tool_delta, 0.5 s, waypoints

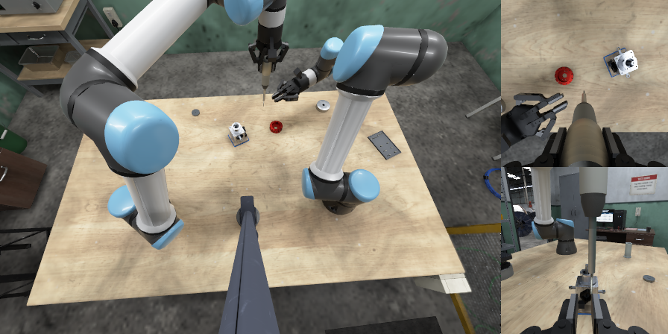R 127 658 625, -85 13 -51, -52 1 86, 14. L 60 475 597, 0 100 0, -100 0 -6, 37. Camera 839, 0 92 38, 100 0 0

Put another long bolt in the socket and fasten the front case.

R468434428498470503498 L529577515500500500491
